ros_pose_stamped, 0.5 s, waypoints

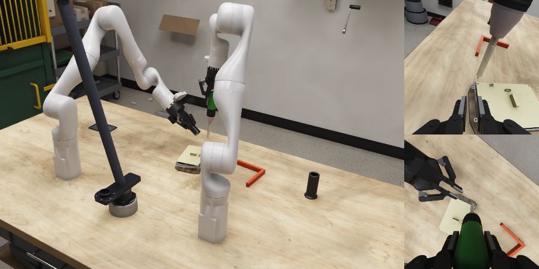R 502 -59 264, -1 10 -100, 62 -78 -8, 36. L 508 31 100, 0 -80 -60, -97 -15 21, 14. Camera -911 -861 917, 77 46 -45, 52 -85 2
right_pose: {position: {x: 0.5022, y: -0.0594, z: 0.2644}, orientation: {x: -0.944, y: -0.326, z: -0.010, w: 0.047}}
right_gripper: {position: 0.0356}
left_pose: {position: {x: 0.5084, y: 0.0309, z: 0.0996}, orientation: {x: 0.708, y: -0.544, z: 0.274, w: 0.357}}
left_gripper: {position: 0.0140}

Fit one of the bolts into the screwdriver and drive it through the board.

right_pose: {position: {x: 0.4936, y: -0.0533, z: 0.2438}, orientation: {x: -0.948, y: -0.317, z: 0.003, w: 0.008}}
right_gripper: {position: 0.0258}
left_pose: {position: {x: 0.4648, y: 0.0077, z: 0.0934}, orientation: {x: 0.838, y: -0.349, z: 0.162, w: 0.388}}
